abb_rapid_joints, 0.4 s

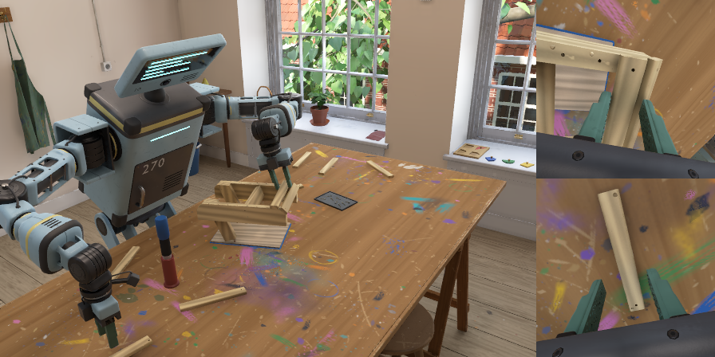R joints 110 72 -100 83 -90 75 -69, 489 -533 82, 0 0 -100, 98 -17 0, 50. L joints 112 49 -87 124 74 -94 8, 459 217 182, 24 10 -97, 88 39 26, 35. Torso joints 414. Base. Camera 1383 -965 868, -59 70 -40, 78 62 -6
T_ROB_R: MoveAbsJ [110.4,71.9,-99.7,82.6,-89.9,75.2,-69.1], vmax, fine, tool0;
T_ROB_R: g_MoveTo 49.8;
T_ROB_L: MoveAbsJ [112.3,49.1,-86.6,124.2,73.6,-94.1,8.1], vmax, fine, tool0;
T_ROB_L: g_MoveTo 34.8;
Set_torso [414.4];
Set_base [0.0,0.0,0.0];

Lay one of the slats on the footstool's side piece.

T_ROB_L: MoveAbsJ [112.4,49.1,-86.5,123.8,73.8,-94.1,7.7], vmax, fine, tool0;
